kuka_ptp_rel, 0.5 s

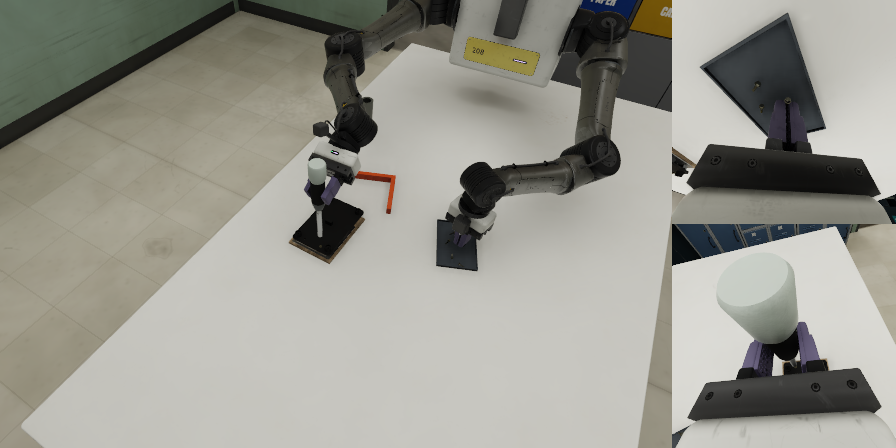R joints 83 22 -81 61 30 -47 60, 827 -169 200, 91 -1 -42, -1 -100 0, 31. L joints 65 16 -57 67 57 -99 26, 645 118 33, 3 -3 -100, 26 96 -2, 2. Torso joints 202. Base. Camera 1404 203 865, -58 -33 -74, -50 87 0

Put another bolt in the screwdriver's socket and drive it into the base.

R: PTP_REL {A1 0.05, A2 0.02, A3 0.01, A4 0.08, A5 0.05, A6 -0.09, A7 -0.02}
R: GRIP(0.5)
L: PTP_REL {A1 0.69, A2 -1.52, A3 10.03, A4 -7.52, A5 12.81, A6 -4.23, A7 13.23}
L: GRIP(4.9)
SET_torso({t1 -0.8})
